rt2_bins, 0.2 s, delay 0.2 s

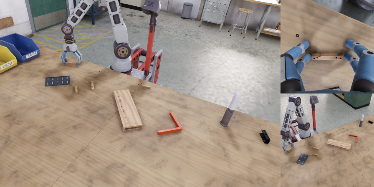R 526 -303 14, 0 0 -100, -35 94 0, 86, tips 18 -51 147, 18 52 147, -18 53 147, -18 -52 147. Base. Camera 1561 660 764, -75 -29 -59, -42 90 9

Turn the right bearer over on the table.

0 128 128 128 128 128 128 133 128 130 128 128 122 128 128 135 128 128 122 129 128 128 128
